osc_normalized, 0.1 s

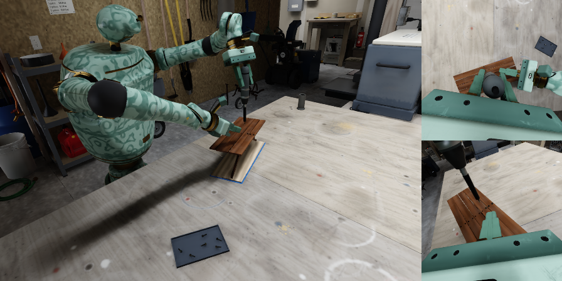R 588 -21 176, 55 67 -50, 77 -63 0, 0. L 608 39 339, 32 -26 -91, -64 -77 0, 31. Base. Camera 782 -847 601, -30 82 -48, 95 31 -6

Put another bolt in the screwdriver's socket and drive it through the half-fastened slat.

[0.011, 0.013, -0.047, -0.025, 0.020, -0.012, 1.00, -0.009, 0.011, -0.048, 0.000, 0.000, 0.000, 1.00, 0.000, 0.000, 0.000]
